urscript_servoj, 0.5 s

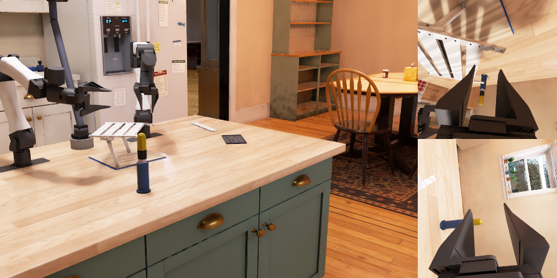R joints 9 -22 135 -15 62 88, 407 -122 281, 79 61 -12, 12 5 99, 55. L joints 32 -10 100 63 83 -12, 301 136 189, 33 -35 -88, 72 69 -1, 40. Camera 1772 -1031 548, -67 70 -25, 72 69 0
servoj([0.1644, -0.3883, 2.3548, -0.2588, 1.0829, 1.5400]) # right
rq_move(68) # right
servoj([0.5582, -0.1833, 1.7497, 1.0927, 1.4477, -0.2170]) # left
rq_move(118) # left

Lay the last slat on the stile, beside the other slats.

rq_move(70) # right
servoj([0.1430, -0.4058, 1.9502, 1.2424, 1.3135, -0.5064]) # left
rq_move(79) # left
